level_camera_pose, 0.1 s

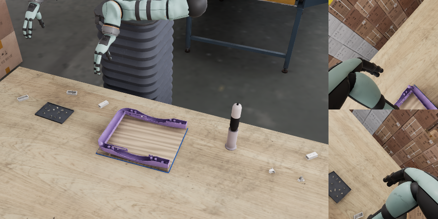R -540 789 1452, 0 100 0, -37 0 -93, 81, tips 13 -10 103, 18 89 104, 3 89 105. L -223 790 1198, 0 100 0, 37 0 93, 81, tips 13 10 103, 18 -89 104, 3 -89 105. Base. Camera 1132, 0 64 77, 100 -1 0
R365697613500600500463500407081t500500500i500500500m500500500 L444697550500600500537500593081t500500500i500500500m500500500 B500500500

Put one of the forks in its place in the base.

Li499500500m500507500
